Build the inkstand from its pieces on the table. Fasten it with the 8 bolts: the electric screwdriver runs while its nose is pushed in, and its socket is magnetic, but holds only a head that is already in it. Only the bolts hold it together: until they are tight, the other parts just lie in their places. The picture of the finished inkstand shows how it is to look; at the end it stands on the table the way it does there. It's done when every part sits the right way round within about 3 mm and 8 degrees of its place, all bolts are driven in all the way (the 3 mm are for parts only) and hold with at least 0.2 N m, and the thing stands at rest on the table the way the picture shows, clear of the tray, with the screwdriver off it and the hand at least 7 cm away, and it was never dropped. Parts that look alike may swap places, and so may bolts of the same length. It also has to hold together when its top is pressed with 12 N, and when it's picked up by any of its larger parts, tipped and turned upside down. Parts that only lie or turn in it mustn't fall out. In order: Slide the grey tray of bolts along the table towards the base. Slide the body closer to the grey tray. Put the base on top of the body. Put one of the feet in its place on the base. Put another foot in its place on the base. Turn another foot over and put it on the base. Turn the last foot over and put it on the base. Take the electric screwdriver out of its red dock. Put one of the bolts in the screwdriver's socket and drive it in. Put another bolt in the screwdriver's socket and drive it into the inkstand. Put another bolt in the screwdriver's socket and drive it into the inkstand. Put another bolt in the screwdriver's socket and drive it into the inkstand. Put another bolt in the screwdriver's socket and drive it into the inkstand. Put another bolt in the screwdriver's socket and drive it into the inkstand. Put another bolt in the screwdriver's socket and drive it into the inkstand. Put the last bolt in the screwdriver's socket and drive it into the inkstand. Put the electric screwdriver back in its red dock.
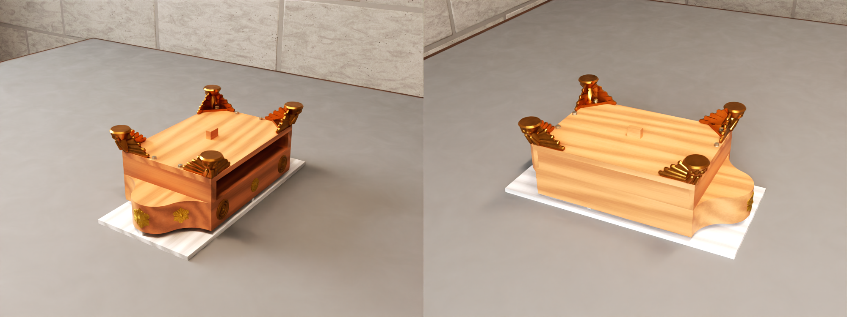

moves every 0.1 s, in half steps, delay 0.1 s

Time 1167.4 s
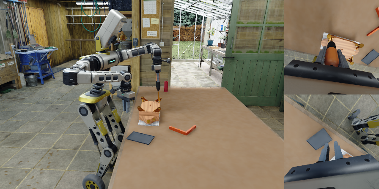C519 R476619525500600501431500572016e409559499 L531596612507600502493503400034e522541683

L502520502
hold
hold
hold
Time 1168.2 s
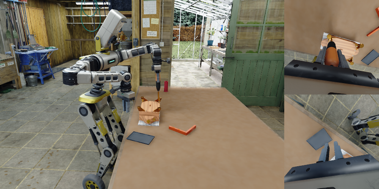C519 R476619525500600501431500572016e409559499 L531596612507600502493503400034e522541683

Re502492500
L502520502
hold
hold
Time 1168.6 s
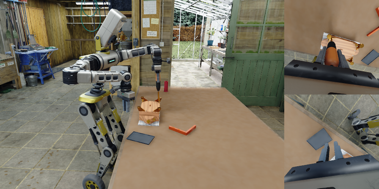C519 R476619525500600501431500572016e409558499 L531596612507600502493503400034e522543683

L502522500
hold
hold
hold
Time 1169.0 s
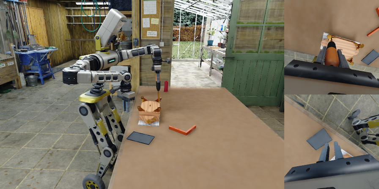C519 R476619525500600501431500572016e409558499 L531596612507600503493503400034e522543683

hold
L500520502
hold
hold
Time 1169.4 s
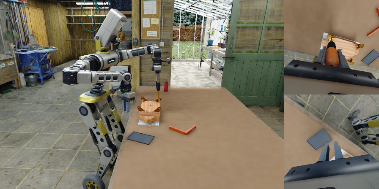C519 R476619525500600501431500572016e409558499 L531596612507600503493503400034e522543683

hold
hold
L502520502
hold
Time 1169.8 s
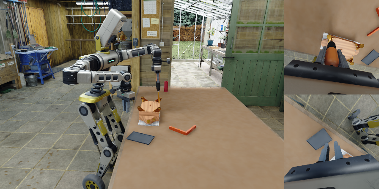C519 R476619525500600501431500572016e409558499 L531596612507600502493503400034e522543683

hold
hold
hold
hold
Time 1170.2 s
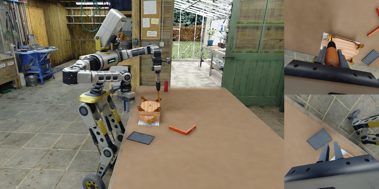C519 R476619525500600501431500572016e409558499 L531596612507600502493503400034e522544683

hold
hold
hold
L500520502
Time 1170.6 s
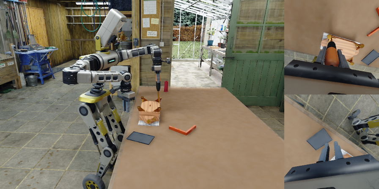C519 R476619525500600501431500572016e409558499 L531597612507600502493503400034e522544683

hold
hold
R502502500
hold
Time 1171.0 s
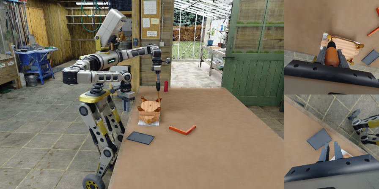C519 R476619525500600501431500572016e409558499 L531597612507600502493503400034e522544683

hold
hold
L502520500
hold
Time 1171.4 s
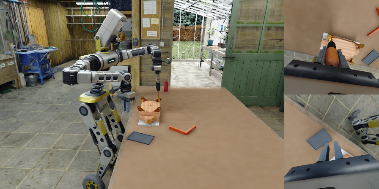C519 R476619525500600501431500572016e409558499 L531597612507600502493503400034e522544683

hold
hold
hold
hold
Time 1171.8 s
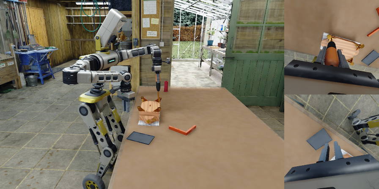C519 R476619525500600501431500572016e409558499 L531597612507600503493503400034e522544683

hold
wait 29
L500512502
L500502502
L500486500
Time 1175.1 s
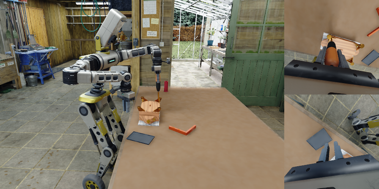C519 R476619525500600501431500572016e409558499 L531597612507600502493503400034e522544683

L498470498
L496454504
L499442514500498500500
L507452540500494500500
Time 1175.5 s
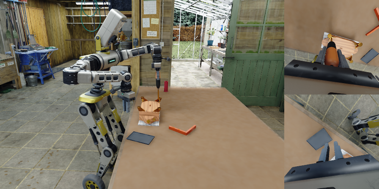C519 R477619525500600501431500572016e409558499 L530590613506600502493503400034e522541683

L518476573500488500500
L523492599500486502500
L526496606500484502500
L528496606498484500500
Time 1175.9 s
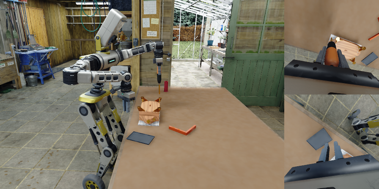C519 R477619525500600501431500572016e409558499 L534585629505600503502503400034e519540696

L528498606500484500500
L526500608500484502500
L526500606500484502500
L526498606500484502500
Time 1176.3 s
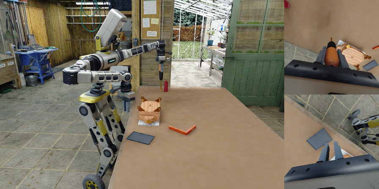C519 R477619525500600501431500572016e409558499 L540585653504600502514502401034e512544715

L526496606500484500500
L526496606498484500500
L528496606498484500500
L528498606500484502500
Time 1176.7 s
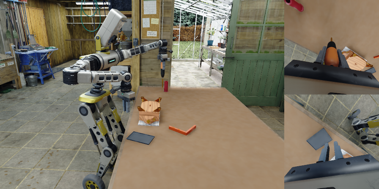C519 R477619525500600501431500572016e409558499 L546584676504600501526500403034e503548729

L526498606500484502500
L526498606500484500500
L524498606500484500500
L526496606500484500500
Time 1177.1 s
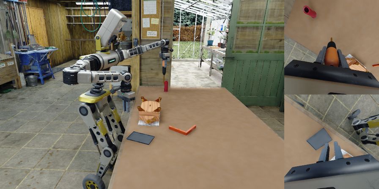C519 R477619525500600501431500572016e409558499 L552584699502600501537500407034e495551736

L528496606500484500500
L528496604498484502500
L526496604498484502500
L528496604500484500500
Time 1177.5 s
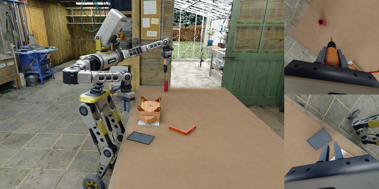C519 R477619525500600501431500572016e409558499 L558584725500600500550500413034e491553739

L528494602502486500500
L523500589500488500500
L517510567500490500500
L513518541502494498500
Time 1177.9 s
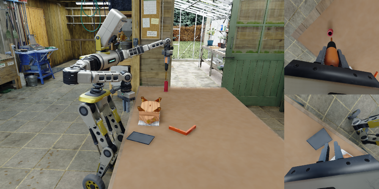C519 R477619525500600501431500572016e409558499 L562585743500600499557500418034e494552737

L509524515
L504520502
L500508498500500500500
L500500498
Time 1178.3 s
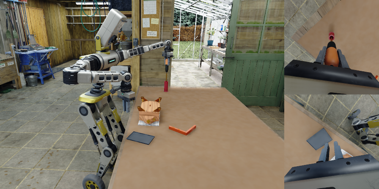C519 R477619525500600501431500572016e409558499 L564589747500600500559500419034e495552736

hold
hold
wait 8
L500510500
L502524502
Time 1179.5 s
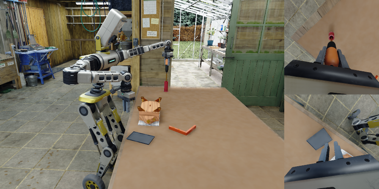C519 R477619525500600501431500572016e409558499 L564590747501600500559500419034e494553737

L500540502
L500548500
L500552500
L500552500
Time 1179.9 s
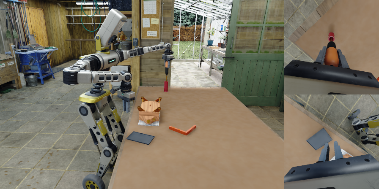C519 R477619525500600501431500572016e409558499 L564598747500600500558500419034e493555737

L498552500
L498550500
L500540502
L500528500
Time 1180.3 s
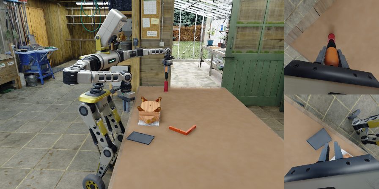C519 R477619525500600501431500572016e409558499 L564610747500600500559500419034e492557738

L500514500
L500504500
hold
hold
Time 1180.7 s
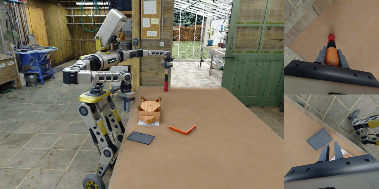C519 R477619525500600501431500572016e409558499 L564614747500600500559500419034e492558738

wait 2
L500500498
L500502498
L500506500
L500506500
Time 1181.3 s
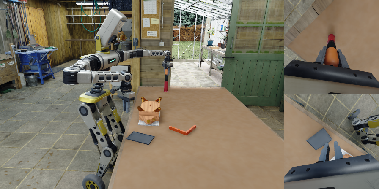C519 R477619525500600501431500572016e409558499 L564615747501600500559500419034e492558738

L498506498
L500506498
L500508500
L502508500
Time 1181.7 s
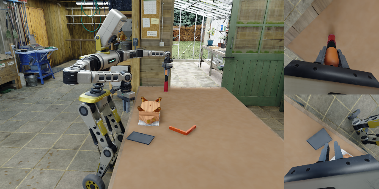C519 R477619525500600501431500572016e409558499 L564616747500600500559500419034e492559738

L500498500
hold
hold
hold
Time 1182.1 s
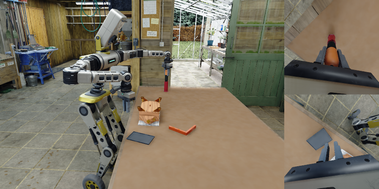C519 R477619525500600501431500572016e409558499 L564616747500600500559500419034e492559738

hold
hold
hold
L502500500500500500524
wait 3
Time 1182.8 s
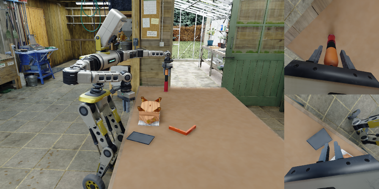C519 R477619525500600501431500572016e409558499 L564616747500600500558500419058e493559738

hold
hold
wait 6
L500492500
L500476500
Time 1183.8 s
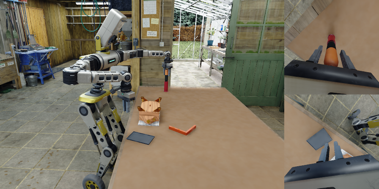C519 R477619525500600501431500572016e409558499 L564616747500600500559500419058e493559738

L500456500
L500440498
L500432498
L500432498
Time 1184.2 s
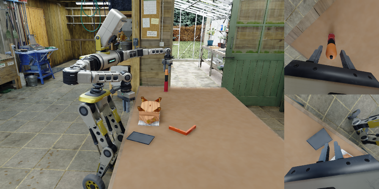C519 R477619525500600501431500572016e409558499 L564606747500600500559500419058e493557738

L500440500
L500456500
L500474500
L500490500
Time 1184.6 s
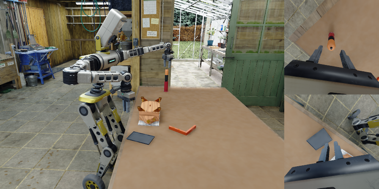C519 R477619525500600501431500572016e409558499 L564594747501600500559500419058e494554737

hold
hold
hold
hold
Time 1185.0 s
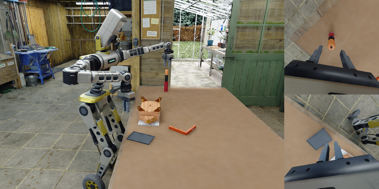C519 R477619525500600501431500572016e409558499 L564594747500600500559500419058e494554737

hold
hold
hold
hold
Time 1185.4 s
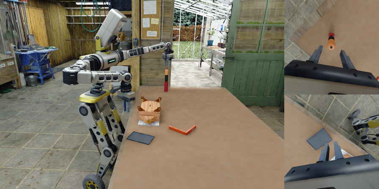C519 R477619525500600501431500572016e409558499 L564594747500600500559500419058e494554737

done
